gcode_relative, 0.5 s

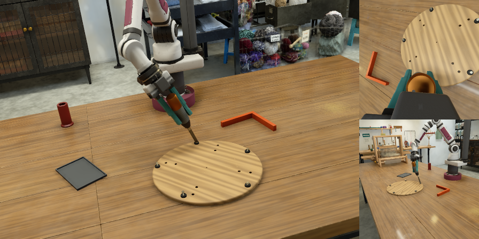R 385 -55 128, 26 46 -85, 30 -87 -39, 32. Camera 1395 -280 634, -88 19 -45, 25 96 -10

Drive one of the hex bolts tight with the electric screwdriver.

G91 G1 X9.2 Y11.9 Z11.8 A-1.4 B0.9 C1.4 S0.0
